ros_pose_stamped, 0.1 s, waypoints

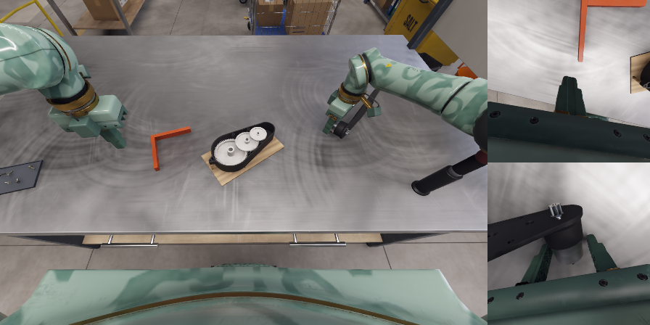R 604 -305 782, 0 0 -100, -71 71 -1, 55. L 433 299 913, 0 -1 -100, 9 -100 1, 0. Base. Head 0 60. Camera 163 0 1284, 50 0 -87, 0 -100 0
right_pose: {position: {x: 0.6036, y: -0.3048, z: 0.7822}, orientation: {x: -0.383, y: 0.924, z: -0.003, w: 0.001}}
right_gripper: {position: 0.0554}
left_pose: {position: {x: 0.4328, y: 0.2995, z: 0.9131}, orientation: {x: 0.999, y: 0.046, z: 0.001, w: 0.006}}
left_gripper: {position: 0.0000}
base: {forward: 0.0000, left: 0.0000, turn_left: 0.000}
head: {pan: 0.000, tilt: 1.046}

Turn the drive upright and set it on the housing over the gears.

right_pose: {position: {x: 0.6042, y: -0.3054, z: 0.7825}, orientation: {x: -0.383, y: 0.924, z: -0.003, w: 0.001}}
right_gripper: {position: 0.0461}
base: {forward: 0.0000, left: -0.0006, turn_left: 0.000}
head: {pan: -0.003, tilt: 1.044}
